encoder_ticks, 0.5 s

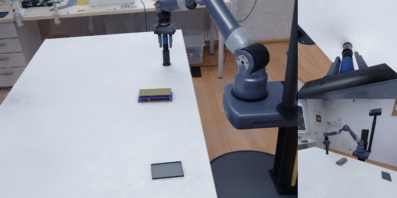R joints 53 55 51 0 75 -126, 420 -474 117, -1 0 -100, 96 -29 -1, 46. Torso joints 430. Base. Camera 447 1427 900, 4 -86 -51, -100 0 -8
2649,2670,2627,2046,2897,617,46,430,0,0,2048

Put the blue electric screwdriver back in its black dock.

2648,2647,2600,2046,2947,618,46,430,0,0,2048
